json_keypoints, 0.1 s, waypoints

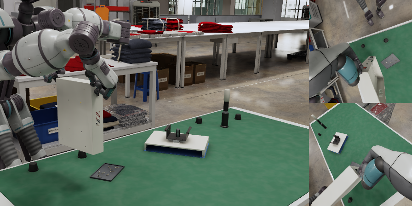R 775 -351 389, -63 35 -69, 78 34 -53, 0, tips 29 54 100, 26 59 153, 8 55 93. L 554 -290 391, 69 -20 -69, 72 15 68, 0, tips 29 -55 100, 25 -65 155, 8 -54 93. Base. Camera 1569 -1460 715, -43 86 -26, 89 46 3
{"right": {"points": [850.6, -392.8, 472.7, 767.3, -354.3, 394.7, 782.8, -347.6, 384.0], "thumb": [29.3, 54.4, 99.8], "index": [25.9, 58.8, 153.3], "middle": [8.3, 54.6, 92.9]}, "left": {"points": [471.0, -266.0, 473.7, 561.5, -288.3, 397.4, 547.1, -291.3, 383.9], "thumb": [29.3, -55.1, 99.7], "index": [24.9, -64.9, 155.1], "middle": [8.3, -54.2, 93.3]}, "base": [0.0, 0.0, 0.000]}

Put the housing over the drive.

{"right": {"points": [846.2, -389.8, 472.3, 761.9, -352.1, 394.9, 778.0, -344.9, 383.7], "thumb": [29.3, 54.7, 99.8], "index": [30.6, 41.8, 146.0], "middle": [8.3, 54.6, 92.8]}, "left": {"points": [477.4, -265.4, 474.2, 569.0, -287.6, 399.3, 554.8, -290.7, 385.5], "thumb": [29.3, -55.3, 100.3], "index": [28.0, -47.2, 147.9], "middle": [8.3, -54.2, 93.1]}, "base": [6.4, 35.9, -0.021]}
